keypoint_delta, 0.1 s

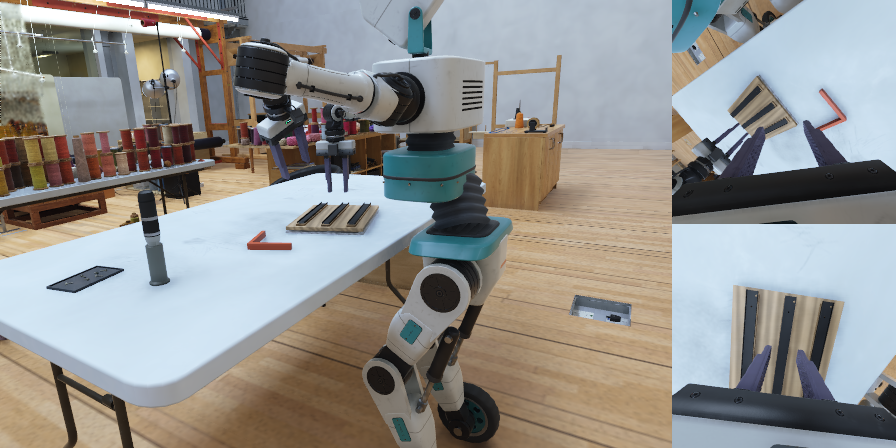R -8 302 1564, 0 100 0, 97 0 -25, 46. L -120 170 1242, 12 85 51, -67 45 -59, 70. Base. Camera 409, -1 26 96, 100 5 0

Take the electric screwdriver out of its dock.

R500500500500500500500499500 L469486485525508468470506507 B500500500
